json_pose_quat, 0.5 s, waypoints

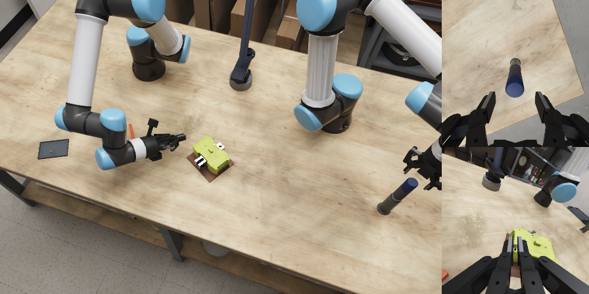R 428 -101 131, -74 56 -37, 39 81 44, 6. L 392 669 266, 0 0 -100, 50 87 0, 62. Camera 1011 281 1221, -47 -18 -86, -34 94 -1
{"right": {"position": [0.428, -0.101, 0.131], "rotation": [0.472, -0.064, -0.826, -0.303], "gripper": 0.006}, "left": {"position": [0.392, 0.669, 0.266], "rotation": [0.001, -0.260, -0.966, 0.002], "gripper": 0.062}}

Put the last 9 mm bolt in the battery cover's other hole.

{"right": {"position": [0.410, -0.029, 0.113], "rotation": [0.578, -0.213, -0.758, -0.214], "gripper": 0.000}, "left": {"position": [0.392, 0.670, 0.266], "rotation": [0.002, -0.256, -0.967, 0.006]}}
